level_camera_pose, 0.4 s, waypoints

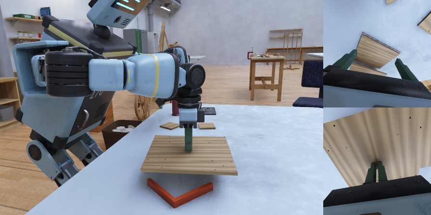R 68 288 671, -1 100 0, 13 0 99, 7. L 46 238 992, 7 93 -37, 98 0 18, 110. Base. Camera 385, -1 24 97, 100 4 0
R517572418499600500513500599007 L511559498507593463598500518110 B500500500

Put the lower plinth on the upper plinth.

R517575451499600501512499599000
